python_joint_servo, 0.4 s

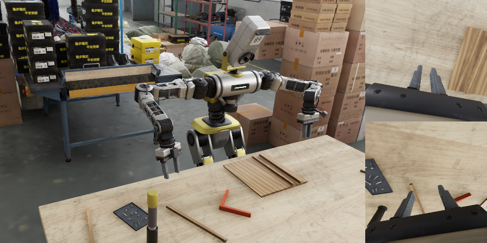R joints 73 96 -83 94 97 -68 -24, 373 -531 120, 23 8 -97, -36 93 -1, 58. L joints 68 66 -66 126 78 -93 57, 381 257 150, 14 -1 -99, 0 -100 1, 21. Torso joints 369. Base. Camera 1479 -1127 897, -80 46 -39, 48 88 5
right.servo_j([1.281, 1.667, -1.442, 1.638, 1.685, -1.183, -0.426])
right.gripper.move(0.058)
left.servo_j([1.187, 1.157, -1.155, 2.193, 1.361, -1.624, 0.986])
left.gripper.move(0.021)
torso.move(0.369)
base.move(0.000, 0.000, 0.000)

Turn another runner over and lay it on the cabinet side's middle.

right.servo_j([1.242, 1.725, -1.479, 1.813, 1.672, -1.002, -0.317])
right.gripper.move(0.063)
